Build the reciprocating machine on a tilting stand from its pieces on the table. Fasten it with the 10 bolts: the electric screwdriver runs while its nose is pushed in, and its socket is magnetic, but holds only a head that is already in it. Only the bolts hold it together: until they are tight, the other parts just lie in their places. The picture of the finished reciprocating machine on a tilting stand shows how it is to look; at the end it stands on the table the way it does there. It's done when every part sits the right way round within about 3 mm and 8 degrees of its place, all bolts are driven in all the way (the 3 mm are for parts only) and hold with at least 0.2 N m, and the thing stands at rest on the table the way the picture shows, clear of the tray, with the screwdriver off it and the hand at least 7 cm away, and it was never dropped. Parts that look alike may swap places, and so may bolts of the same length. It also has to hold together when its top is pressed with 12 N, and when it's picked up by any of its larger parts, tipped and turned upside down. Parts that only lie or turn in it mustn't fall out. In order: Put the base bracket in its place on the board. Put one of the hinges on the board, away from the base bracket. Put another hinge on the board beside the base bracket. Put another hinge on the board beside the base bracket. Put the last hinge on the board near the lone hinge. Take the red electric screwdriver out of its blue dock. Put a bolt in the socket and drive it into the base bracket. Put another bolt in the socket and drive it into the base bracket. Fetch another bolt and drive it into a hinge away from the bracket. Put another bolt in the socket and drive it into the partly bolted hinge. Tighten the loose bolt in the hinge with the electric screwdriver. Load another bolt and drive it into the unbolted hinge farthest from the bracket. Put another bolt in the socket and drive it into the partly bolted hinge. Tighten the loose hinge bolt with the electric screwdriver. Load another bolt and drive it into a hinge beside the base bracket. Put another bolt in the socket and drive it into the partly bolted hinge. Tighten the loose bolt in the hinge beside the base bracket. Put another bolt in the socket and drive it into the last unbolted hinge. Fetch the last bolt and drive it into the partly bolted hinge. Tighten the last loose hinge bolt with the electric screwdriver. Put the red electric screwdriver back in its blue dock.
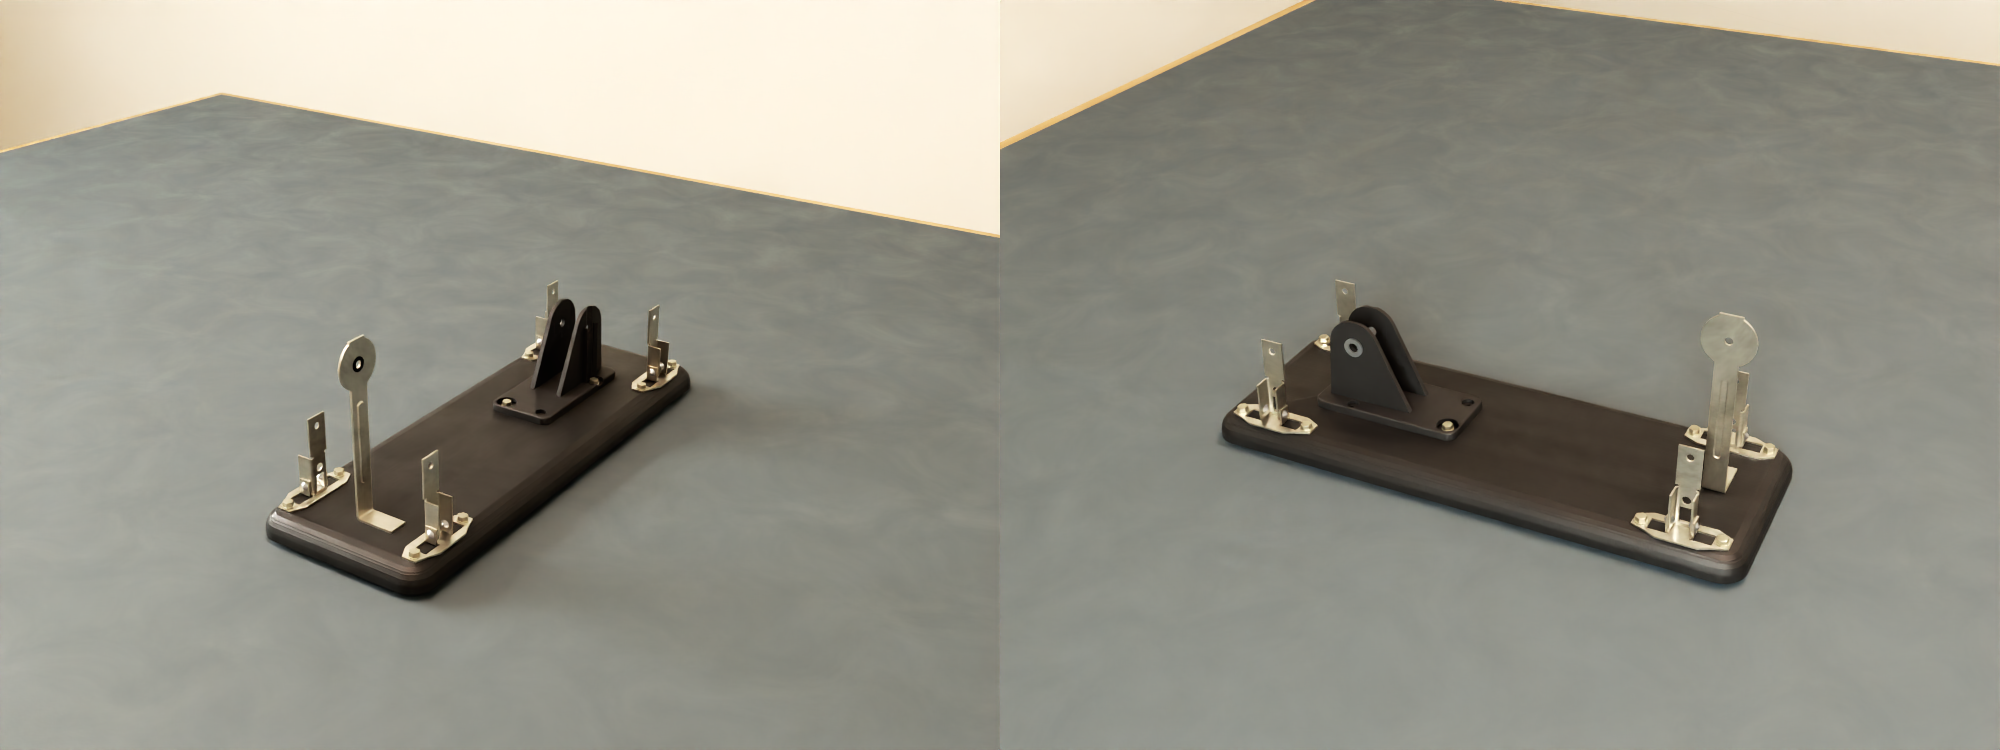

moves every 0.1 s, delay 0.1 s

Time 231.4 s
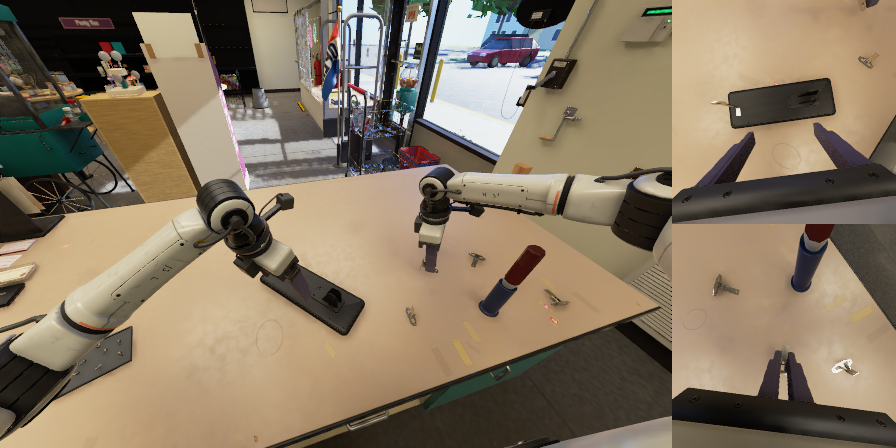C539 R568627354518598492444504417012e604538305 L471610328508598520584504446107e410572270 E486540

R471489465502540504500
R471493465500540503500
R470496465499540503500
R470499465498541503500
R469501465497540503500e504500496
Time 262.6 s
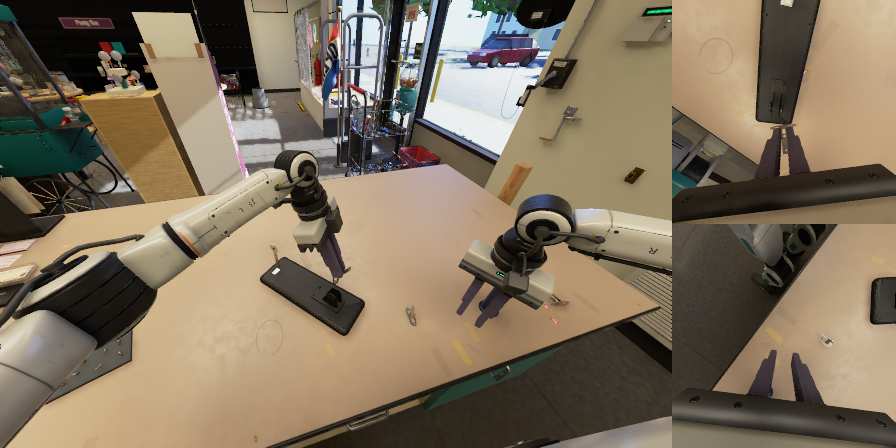C539 R576619314495600496432500573028e634539267 L504607335536593489522503597011e436554285 E486540

L468509517500467483500e453540472
L466508517503468483500
L463510516504470484500e461537461
L462509514505473486500
L463510512506476489500e475528460
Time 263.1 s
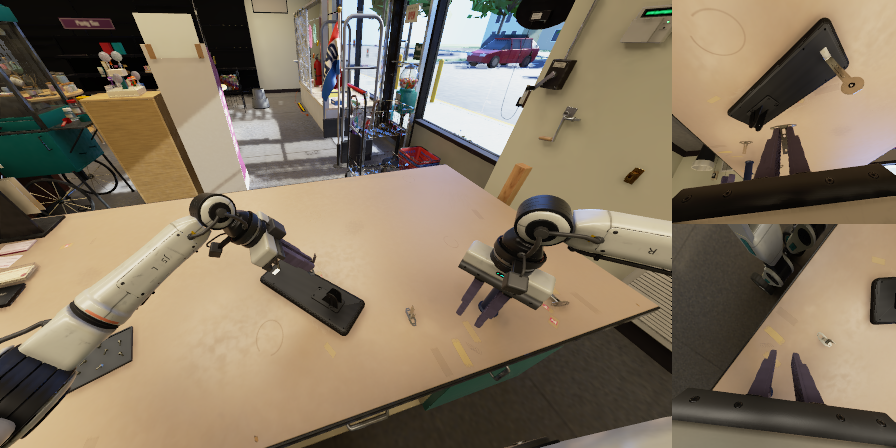C539 R576619314495600496432500573028e634538267 L485611346561576523461503592011e410575268 E486540

L464510510506479491500
L465509507506481493500
L467508506506483494500
L470508504505486495500e492514472
L473507503504488496500
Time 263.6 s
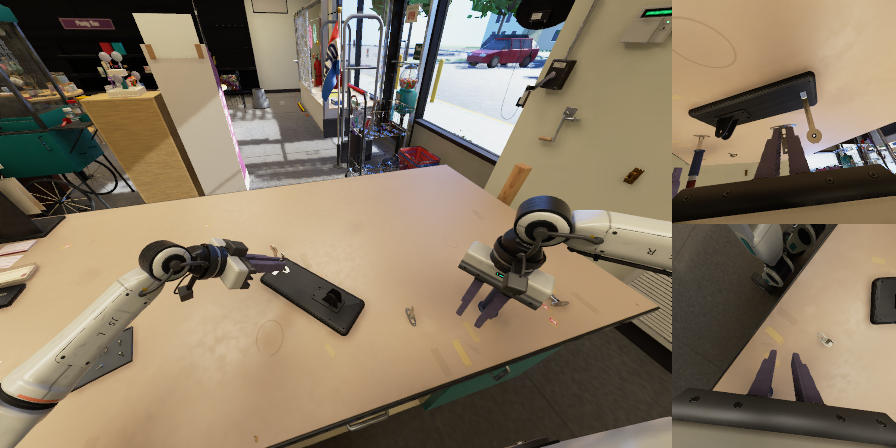C539 R576619314495600496432500573028e634538267 L465615351557562554430502572011e398586248 E486540

L477506502504489497500
L481505502503491498500
L485504501502494498500
L490502500502496499500
L495502500501497500500
